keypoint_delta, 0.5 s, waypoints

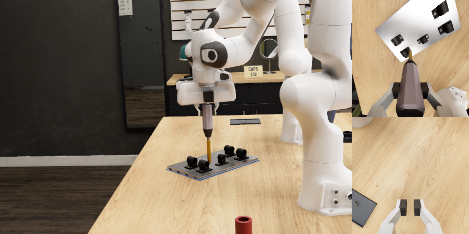R 139 456 2364, 22 84 -49, -91 -1 -41, 12. L 89 379 1760, 1 100 2, 99 -1 12, 33. Camera 600, -1 22 98, 100 5 0

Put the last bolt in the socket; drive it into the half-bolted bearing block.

R651515545460537610477537588 L500500500490500499510500501
